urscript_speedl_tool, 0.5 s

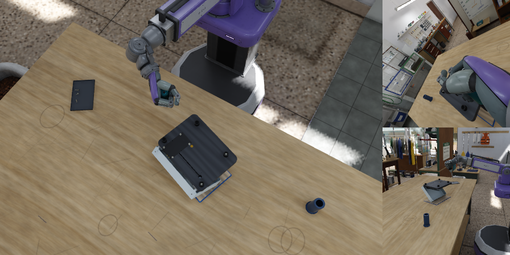R -46 969 507, 93 19 -31, -35 18 -92, 0, tips 36 65 102, 18 32 74, 6 29 74, -8 26 68, -19 27 69. Base. Camera 1300, -2 92 39, 100 2 0

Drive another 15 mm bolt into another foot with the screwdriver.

speedl(in_tool([0.098, -0.045, 0.144, 0.44, 0.19, -0.42]), a=5)
rq_move(255)
set_thumb([0.000, 0.000, 0.000])
set_index([0.000, 0.000, 0.000])
set_middle([0.000, 0.000, 0.000])
set_ring([0.000, 0.000, 0.000])
set_little([0.000, 0.000, 0.000])
set_base([0.000, 0.000, 0.000])
